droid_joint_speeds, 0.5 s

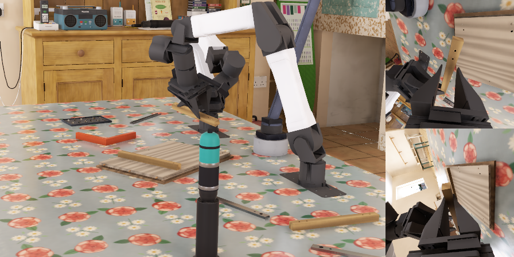R joints 87 -45 159 20 143 -51, 226 -139 122, 82 39 -42, -39 -17 -91, 14. L joints 54 21 81 72 61 -19, 210 -25 127, -33 -37 -87, 89 19 -42, 31. Camera 938 1542 473, -40 -89 -22, -92 40 2

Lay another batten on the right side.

[0.00, 0.00, 0.00, 0.00, 0.00, 0.00, 0.94, 0.02, 0.00, 0.05, -0.11, 0.00, 0.05, 0.59]
